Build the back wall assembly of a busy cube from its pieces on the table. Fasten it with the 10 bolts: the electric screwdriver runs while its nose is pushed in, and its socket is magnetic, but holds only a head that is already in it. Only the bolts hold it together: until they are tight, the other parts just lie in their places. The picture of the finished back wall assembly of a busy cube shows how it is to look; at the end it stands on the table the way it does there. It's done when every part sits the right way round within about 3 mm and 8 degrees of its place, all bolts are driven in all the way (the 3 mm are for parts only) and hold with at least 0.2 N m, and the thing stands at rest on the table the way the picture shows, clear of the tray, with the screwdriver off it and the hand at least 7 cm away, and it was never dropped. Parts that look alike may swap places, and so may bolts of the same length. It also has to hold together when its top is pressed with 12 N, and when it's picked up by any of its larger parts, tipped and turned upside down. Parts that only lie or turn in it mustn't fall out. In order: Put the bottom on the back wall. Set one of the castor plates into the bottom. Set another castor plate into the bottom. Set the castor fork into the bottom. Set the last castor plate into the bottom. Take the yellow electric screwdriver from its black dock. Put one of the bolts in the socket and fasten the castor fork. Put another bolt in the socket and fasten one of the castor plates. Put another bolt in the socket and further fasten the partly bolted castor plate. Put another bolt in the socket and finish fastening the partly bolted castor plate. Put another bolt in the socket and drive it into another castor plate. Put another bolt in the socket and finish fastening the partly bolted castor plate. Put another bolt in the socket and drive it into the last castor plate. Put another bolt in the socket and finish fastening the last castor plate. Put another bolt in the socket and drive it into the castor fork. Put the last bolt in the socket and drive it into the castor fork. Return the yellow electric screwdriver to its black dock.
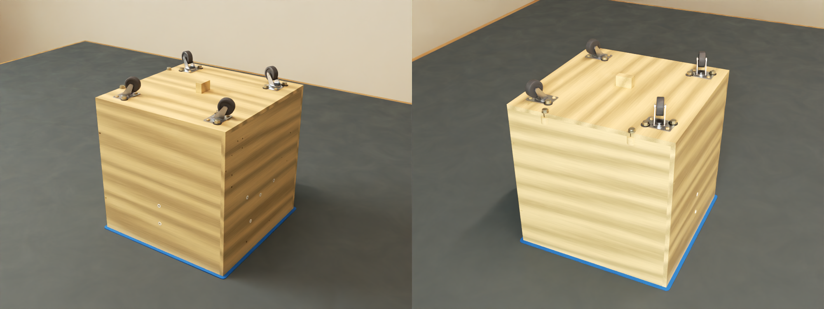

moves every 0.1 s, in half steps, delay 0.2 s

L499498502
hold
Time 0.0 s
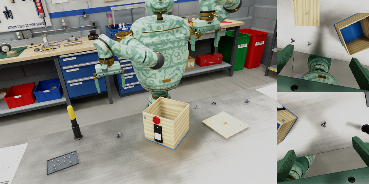C527 R461603466499600501403500475110e516582497 L575568483499600499404499471110e622526535

R499498502
hold
hold
hold
L500500500
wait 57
B497496500
B491489500
B485480500
B480473499
B476468499
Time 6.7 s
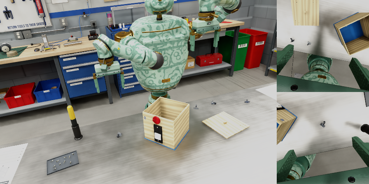C527 R459603467499600501403499475110e513582498 L574568483499600499404499471110e619526536

B474466499
B476468500
B479472500
B484479500
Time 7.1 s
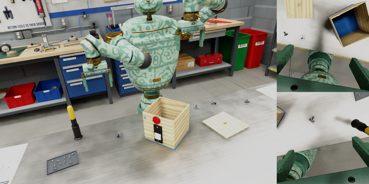C527 R442603473499600501403500475110e498582504 L557568490499600499404499472110e604526542

B490487500
hold
hold
hold
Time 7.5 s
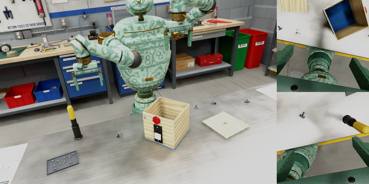C527 R431603478500600501403500475110e487582508 L546568494499600499404499472110e593526546

hold
L497498503
hold
hold
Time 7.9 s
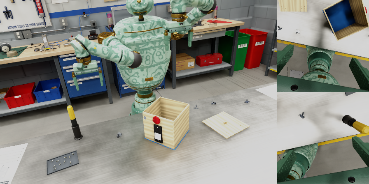C527 R432603477499600501403500475110e487582508 L546568494499600499404499471110e593526547

hold
hold
hold
hold
hold
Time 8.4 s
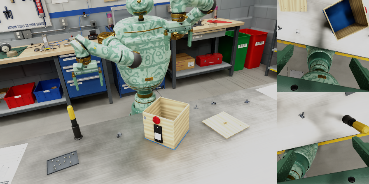C527 R432603478499600501403500475110e487582508 L546568494499600499404499472110e593526547

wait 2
R497496501501498503500
R492494504503494505500
R487490507504492508500
R485486508505488512500
R481480509506484514500
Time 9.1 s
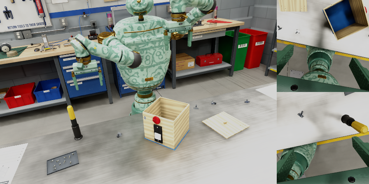C527 R431603478497600502404498473110e487582508 L546568494499600499404499472110e593526547

R474474509509482519500
R470468510512478523500
R467464511515474526500
R467456511516472528500
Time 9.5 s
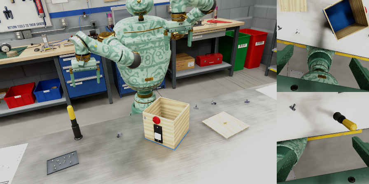C527 R427599480486599506408489462110e486582508 L546568494499600499404499472110e593526547

R469448507518472531500
R472442504519470533500
R475436499520468536500e490516497
R482432490522468538500
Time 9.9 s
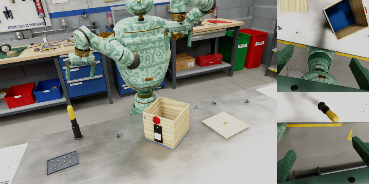C527 R420590482464593513421478442110e485583507 L546568494499600499404499472110e593526547

R491430482522466538500
R503428476522466538500e490516499
R516428469524466539500
R529434461526466539500e489522501
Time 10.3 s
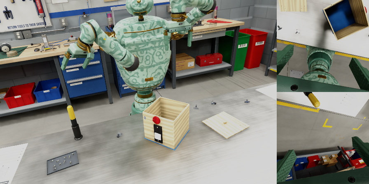C527 R416576480438577515445471422110e483585506 L546568494499600499404499472110e593526547

R541438454527464542500e487526500
R553442451529464542500e489528503
R567448452532464545500e491526503
R579456449535466549500e490528505
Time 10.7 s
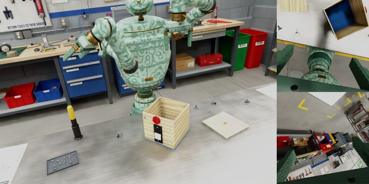C527 R421561472415552508476476406110e481590507 L546568494499600499404499472110e593526547

R591466451538468552500e490530505
R601476452542470555500e489532507
R608488454544474555500e487532507
R614502458539476556500e485532508
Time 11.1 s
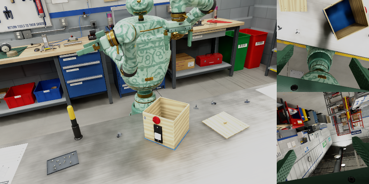C527 R438551462402519494506500400110e479595508 L546568494499600499404499472110e593526547

R614512464533476556500e483532507
R607516472518476551500e478528504
R596516479498472539500e471522497
R583512484476460524500e462512488
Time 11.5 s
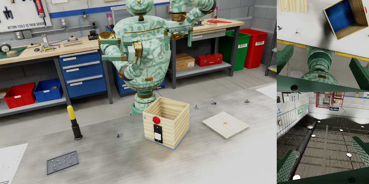C527 R458550454403486479516530406110e477601509 L547568494499600499404499471110e593526547

R566504489455446505500e451502481
R550494493440434486500e441490473
R535490496436426478500
R509492497439428481500e404480464
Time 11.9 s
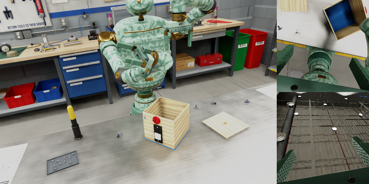C527 R479553449420458457536524410110e469604507 L547568494499600499404499471110e593526547

R474490496449444497500
R439484500462470515500
R420474509469492532500
R412470519474508544500
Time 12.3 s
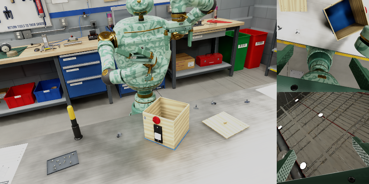C527 R481552447440442444576484436110e449601501 L547568494499600499404499472110e593526547

R416470528476516551500
R422474535479518554500
R429478541483520555500
R436484543485518556500
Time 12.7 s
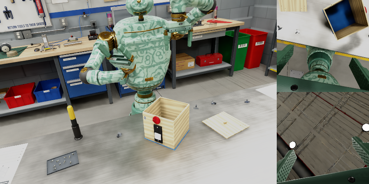C527 R463546450462417458578496438110e420596502 L546568494499600499404499472110e593526547

R450490545490518560500
R476494543496518568500e397454577
R518500529501514571500
R561506506507508567500e461474538
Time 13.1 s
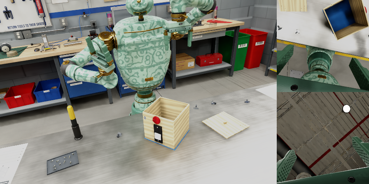C527 R450542459497405469566521428110e393587515 L546568494499600499404499472110e593526547

R588512487513502560500
R603518479515498553500e504496493
R607524479516494551500
R608528483518490550500e517502480
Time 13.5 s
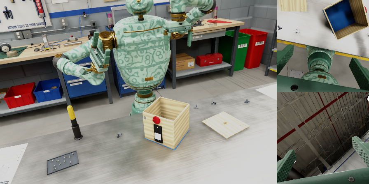C527 R458543462536414465545549425110e383581524 L546568494499600499404499471110e593526547

R605530491518488550500
R602538500516488549500e522500477
R594542508516486549500e522502477
R585546516516484549500
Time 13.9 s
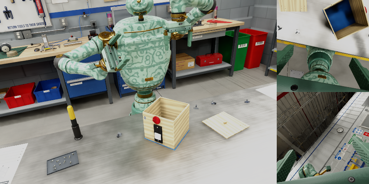C527 R483549457569441457523573436110e386581520 L546568494499600499404499472110e593526547

R576546524514482548500e521496479
R568548531512480548500e523498480
R559550539511480547500e523498480
R550550543509480547500e523496480
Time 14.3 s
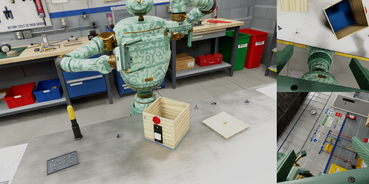C527 R502559459588475461501585447110e391581515 L546568494499600499404499471110e593526547

R540548548506478548500e523494480
R528548551507478546500e522496482
R518546551505478545500e522496484
R509542551501478544500e522494484
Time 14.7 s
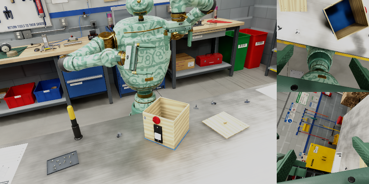C527 R513570467596510474478585451110e395580511 L546568494499600499404499472110e593526547

R501540551499478544500e522494484
R493538548498478541500e521494486
R486534544496478541500e521492486
R481530540495478538500e521492486
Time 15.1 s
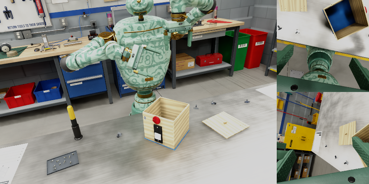C527 R516580478591541489460575448110e400579507 L546568494499600499404499472110e593526547

R478526537493478537500e521492486
R474522532491478535500e521492488
R471518527489480534500e520492489
R470514522488480532500e520492489
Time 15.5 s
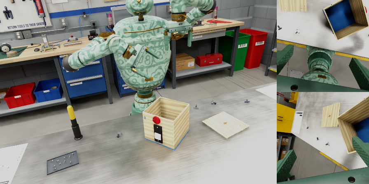C527 R513587487576565501449560438110e404578505 L546568494499600499404499472110e593526547

R470512516487480529500e518494489
R471510512487482527500e518494489
R472506508488482526500e518492491
R471502506487484523500e515492492
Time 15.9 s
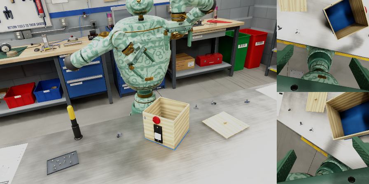C527 R507591492558581504447542426110e408576502 L546568494499600499404499472110e593526547

R474500502487486521500e515494492
R477500501488486519500e515494492
R478496497488486517500e513492493
R480496496486486517500e512494495
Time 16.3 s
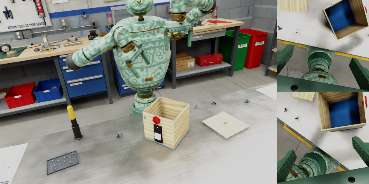C527 R501592494543590502451525416110e411575501 L546568494499600499404499472110e593526547

R485496495487488515500
R486496498490490512500e509496497
R487496496493492510500
R489494495491494510500e508498496
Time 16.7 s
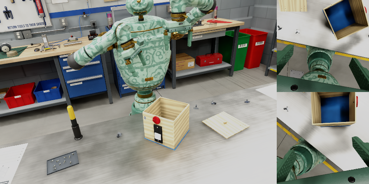C527 R496591493531595497458511410110e413573500 L546568494499600499404499472110e593526547

R491494495491494508500
R492496498494494506500
R494496498496496505500e504500499
R496498499
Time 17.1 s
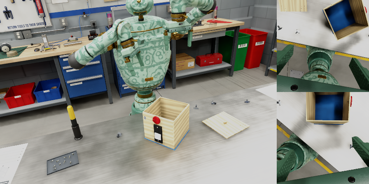C527 R494591492525596493462503407110e415573499 L546568494499600499404499472110e593526547

R498498499497498501500
hold
R500498500500500500500
hold
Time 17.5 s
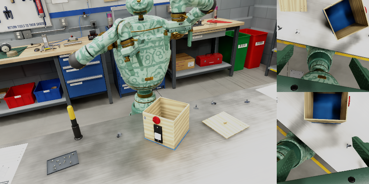C527 R493590491523597491465500406110e415573499 L546568494499600499404499472110e593526547

R499500502
hold
hold
L503502503
L513512504
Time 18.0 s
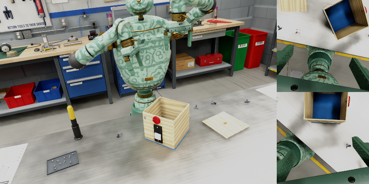C527 R493590491523597491465500406110e415573499 L546568494499600499404499472110e593526547

L527524506
L546540512
L560554516
L567562519
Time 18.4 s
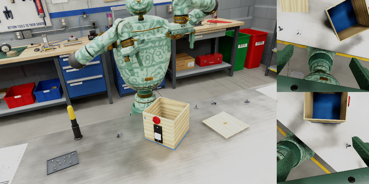C527 R493590491523597491465500406110e415573499 L551572495499600499404499472110e596527547

L570566517
L572570518
L572570518
L574570519
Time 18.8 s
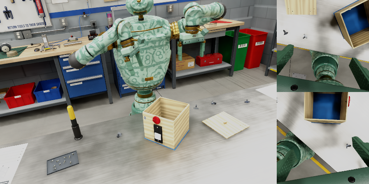C527 R493590491523597491465500406110e415573499 L565586498499600499404498471110e610536552

L574568519
L574568519
L570566517e540556540
L566560518
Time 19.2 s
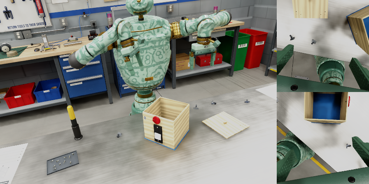C527 R493590491523597491465500406110e415573499 L581601502499600499404498472110e621548560

L559552514
L541536510
L523522507
L510510503
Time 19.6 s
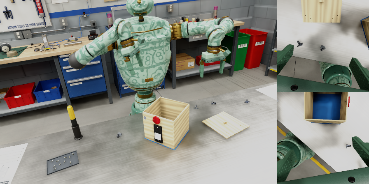C527 R493590491523597491465500406110e415573498 L594613505499600499404498471110e629558568

R500500500
hold
hold
hold
hold
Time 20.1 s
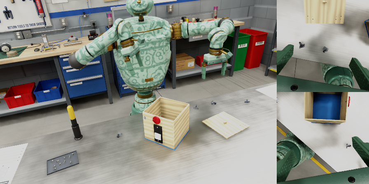C527 R493590491523597491465500406110e416573498 L597616506499600499404499471110e630560569

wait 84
L500498500500502500477
L501508496500508500500
L504520489500518500460
L511540478500534500472
L518558468500550500464
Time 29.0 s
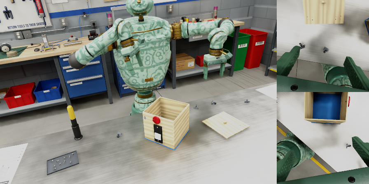C527 R493590491523597491465500406110e416573498 L597617505499600499403499476073e630561569

L523570459498562499500
L524574451498568499496
L524576449498572499500
L524580449498572499500
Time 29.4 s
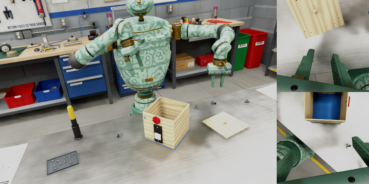C527 R493590491523597491465500406110e416573498 L601630496498600500401498515030e628569565

L524584451498572499500
L521586452498572499500
L519582458498564499500
L519580464496554499500
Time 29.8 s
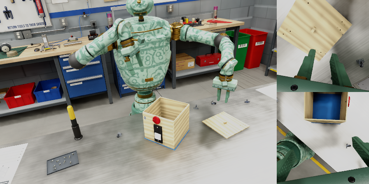C527 R493590491523597491465500406110e416573498 L605648485497600501423497563030e622581557

L517564472496538499500
L512542483498520499500
L507520490498510499500
L501506496
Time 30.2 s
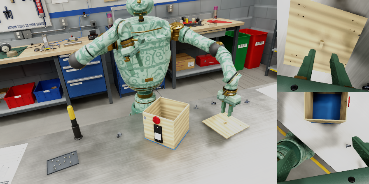C527 R493590491523597491465500406110e416573498 L608663477497600501449497586030e613591550

L500500500
hold
hold
hold
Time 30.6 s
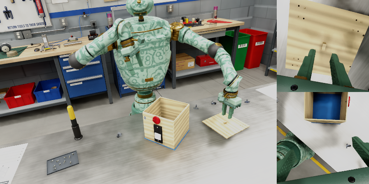C527 R493590491523597491465500406110e416573498 L608665477497600501451498587030e611593549

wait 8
L500502500
L497510501e492498498
L497520503
L497530503499500497500
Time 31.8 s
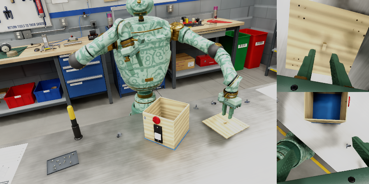C527 R493590491523597491465500406110e416573498 L608666477497600501451498587030e611593549

L496538501
L498534499
L500526500
L497520501
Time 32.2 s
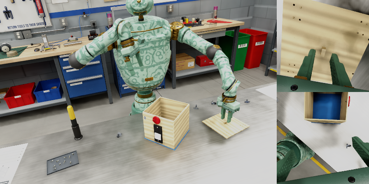C527 R493590491523597491465500406110e415573499 L608673477498600500451499587030e608595548

L499512502
hold
hold
L500500500500500500470
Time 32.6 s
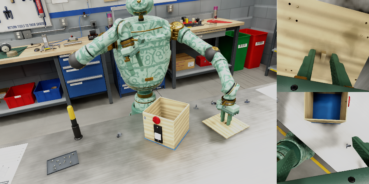C527 R493590491523597491465500406110e415573499 L608677477498600500451499587030e606597547

hold
hold
hold
L499498502
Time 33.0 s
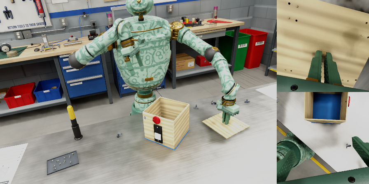C527 R493590491523597491465500406110e415573499 L608677477498600500451499587007e606598547

hold
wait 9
L500494500
L498486499500502500500
L497468501500512500500
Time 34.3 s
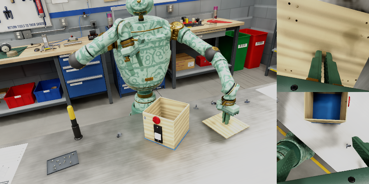C527 R493590491523597491465500406110e415573499 L608677477498600500451499587007e606598547

L497448501500524500500
L496426501500540500500
L491412501502556501500
L485402500502566501500
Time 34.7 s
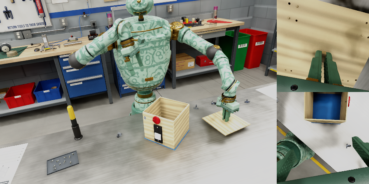C527 R493590491523597491465500406110e415573499 L607670477498600500459499591007e609595548

L476402497499568502500
L468404494500568500500
L461406492502570501500e498456485
L449412490502572501500
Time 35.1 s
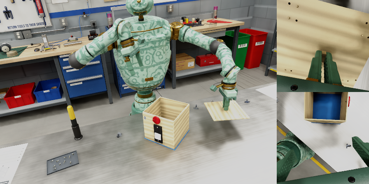C527 R493590491523597491465500406110e415573499 L603651477498600500504500600007e614587550

L436420489502570501500
L428428488500570500500
L421438490500570500500
L414450492500570500500
